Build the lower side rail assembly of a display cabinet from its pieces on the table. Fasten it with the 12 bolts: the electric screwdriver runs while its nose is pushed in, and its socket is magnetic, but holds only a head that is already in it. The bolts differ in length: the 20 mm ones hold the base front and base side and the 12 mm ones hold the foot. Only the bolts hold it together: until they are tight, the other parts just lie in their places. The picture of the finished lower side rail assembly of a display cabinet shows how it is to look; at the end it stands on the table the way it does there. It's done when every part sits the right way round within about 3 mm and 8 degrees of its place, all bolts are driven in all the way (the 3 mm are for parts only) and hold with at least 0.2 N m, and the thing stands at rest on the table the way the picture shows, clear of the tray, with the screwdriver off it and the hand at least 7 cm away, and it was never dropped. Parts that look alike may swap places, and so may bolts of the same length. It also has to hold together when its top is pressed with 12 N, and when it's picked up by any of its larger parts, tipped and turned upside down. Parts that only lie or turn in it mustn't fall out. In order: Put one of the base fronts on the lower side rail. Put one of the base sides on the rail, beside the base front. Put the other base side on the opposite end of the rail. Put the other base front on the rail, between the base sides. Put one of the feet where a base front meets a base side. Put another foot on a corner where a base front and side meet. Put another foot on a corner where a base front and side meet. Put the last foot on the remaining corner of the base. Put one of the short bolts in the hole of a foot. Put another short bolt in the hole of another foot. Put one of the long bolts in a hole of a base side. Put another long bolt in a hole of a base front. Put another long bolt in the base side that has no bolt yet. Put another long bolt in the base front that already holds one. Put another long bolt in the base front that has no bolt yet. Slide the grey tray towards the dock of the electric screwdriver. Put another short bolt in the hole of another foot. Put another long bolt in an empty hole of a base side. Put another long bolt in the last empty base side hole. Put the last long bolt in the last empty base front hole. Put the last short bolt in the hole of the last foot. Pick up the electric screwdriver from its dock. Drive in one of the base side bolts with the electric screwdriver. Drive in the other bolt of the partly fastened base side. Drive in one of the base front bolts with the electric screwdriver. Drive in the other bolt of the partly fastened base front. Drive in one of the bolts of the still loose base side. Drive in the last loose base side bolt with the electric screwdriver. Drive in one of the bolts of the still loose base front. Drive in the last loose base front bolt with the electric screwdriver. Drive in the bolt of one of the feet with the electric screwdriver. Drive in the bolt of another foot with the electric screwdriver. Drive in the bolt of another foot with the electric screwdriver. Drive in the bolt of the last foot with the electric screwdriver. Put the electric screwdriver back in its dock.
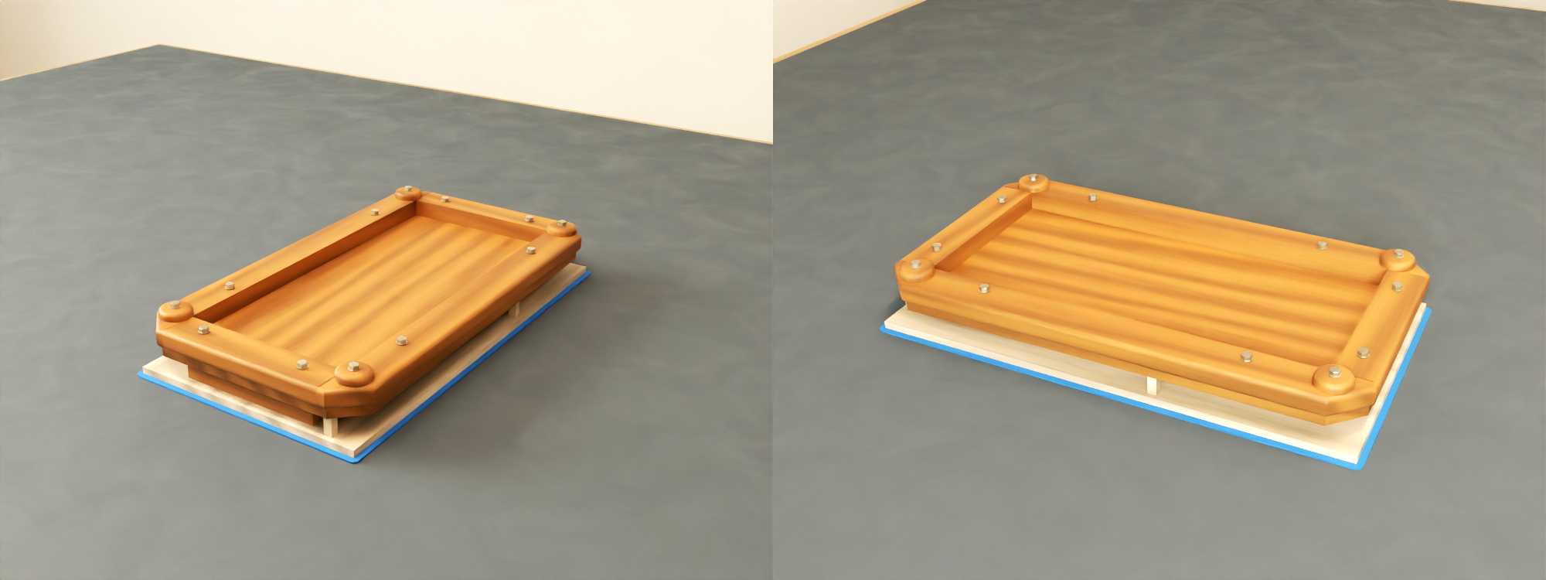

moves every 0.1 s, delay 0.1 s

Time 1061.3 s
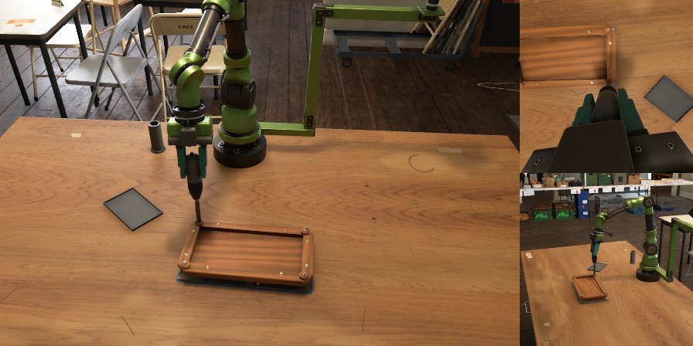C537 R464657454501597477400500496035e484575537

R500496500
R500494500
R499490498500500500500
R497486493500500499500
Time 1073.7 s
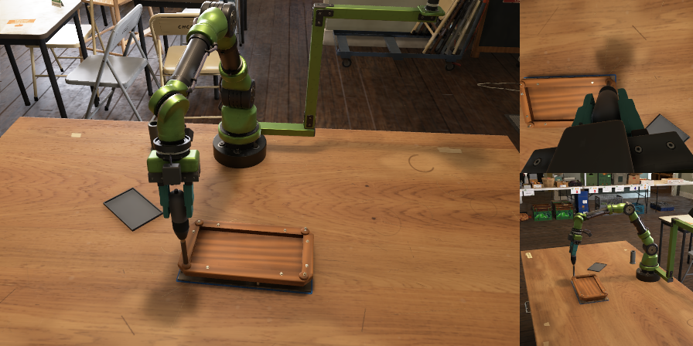C537 R461655419501597477400500496035e478585507

hold
hold
hold
hold
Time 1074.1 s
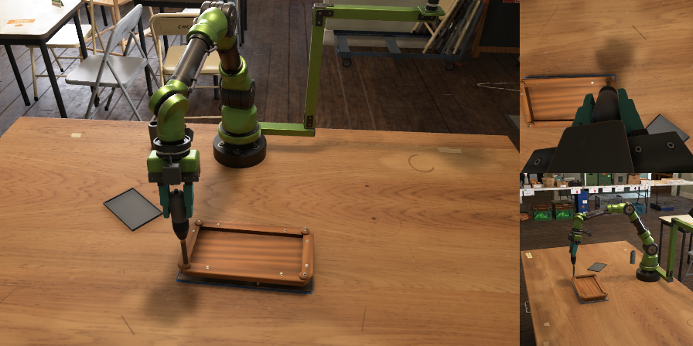C537 R461655419501597477400500496035e478585507

hold
hold
hold
hold
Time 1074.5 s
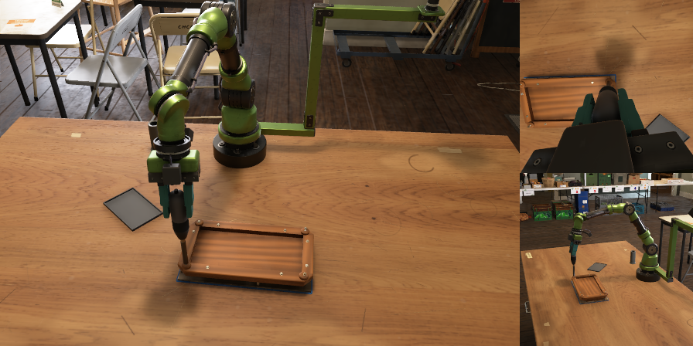C537 R461655419501597477400500496035e478585507

hold
R500500500
R500500499
hold
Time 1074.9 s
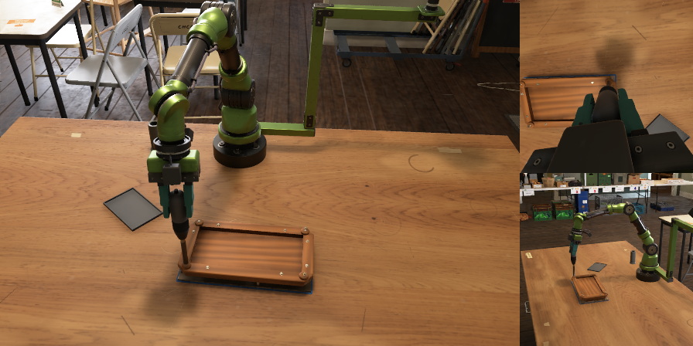C537 R461655419501597477400500496035e478586507

R502500499
R502500501
R501500502
R500500502
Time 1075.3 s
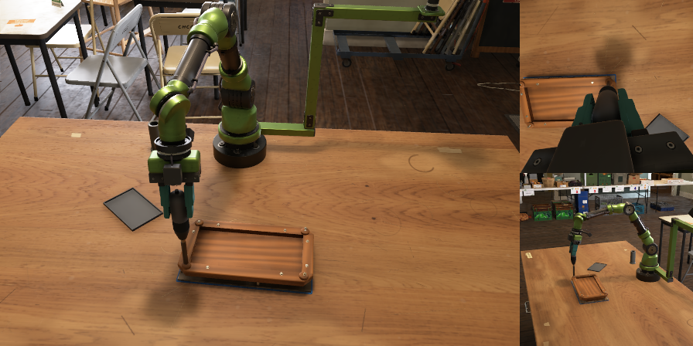C537 R461655419500597477400499496035e478585507

R499500501
R498500500
R498500499
R499500498
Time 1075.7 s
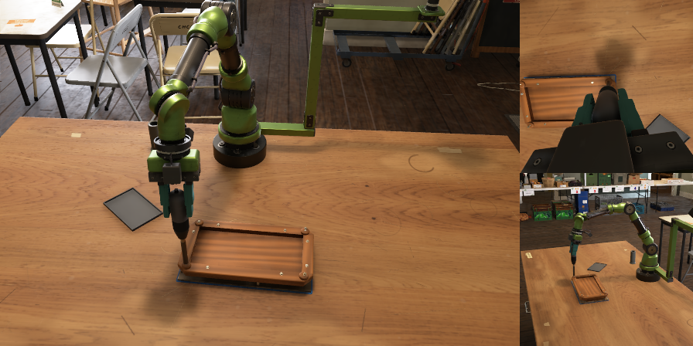C537 R461655420501597476400500496035e478585507

R500500498
hold
R501500500
R501500501
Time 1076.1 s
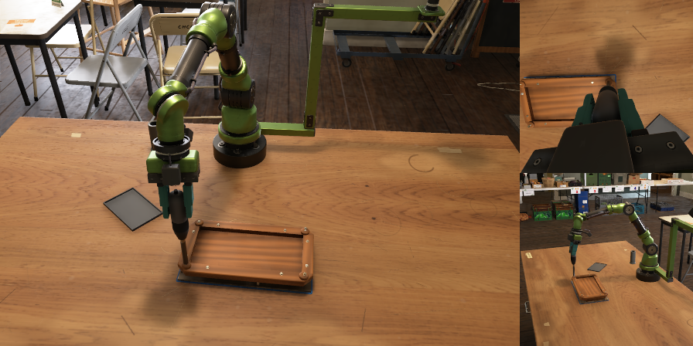C537 R461655419501597478400500496035e478586507

hold
R500501501
R500502501
R500504501
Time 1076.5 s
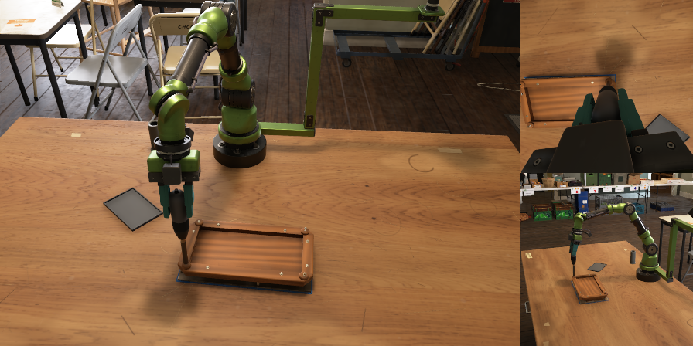C537 R461655420501597477400500496035e478585507

R500504501
R500504501
R500504501
R500504501
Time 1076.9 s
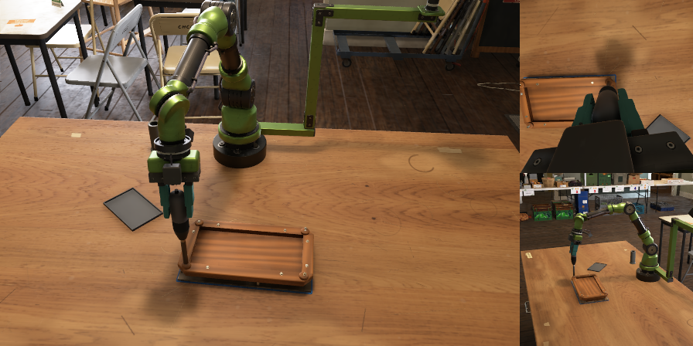C537 R461656420501597476400500496035e478585508

R500504501
hold
R500504501
hold
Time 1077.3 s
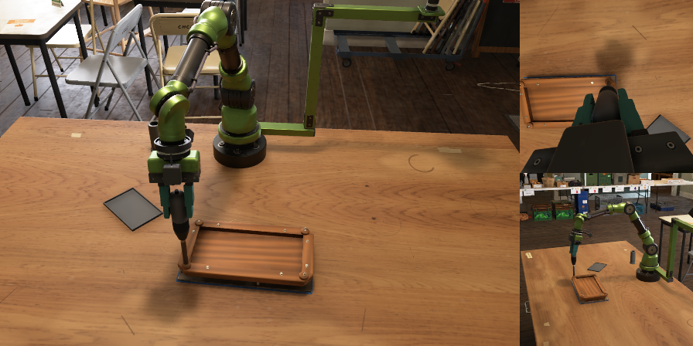C537 R461656420501597476400500496035e478585508

hold
R500504501
hold
hold
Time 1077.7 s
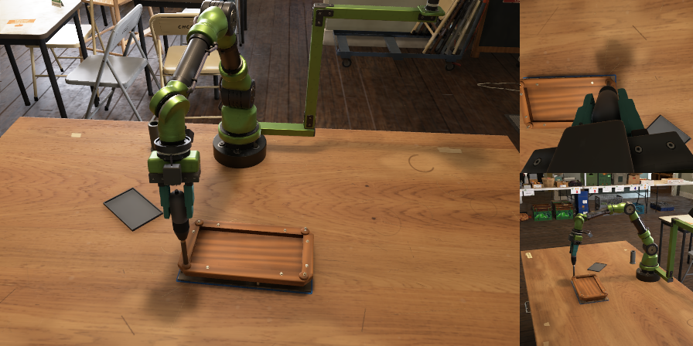C537 R461656420501597476400500496035e478585508

R500504501
hold
hold
R500504501
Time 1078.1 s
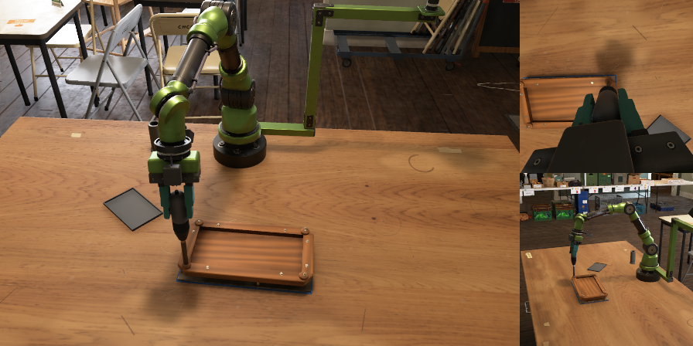C537 R461656420501597476400500496035e478585508

hold
R500504501
hold
R500504501
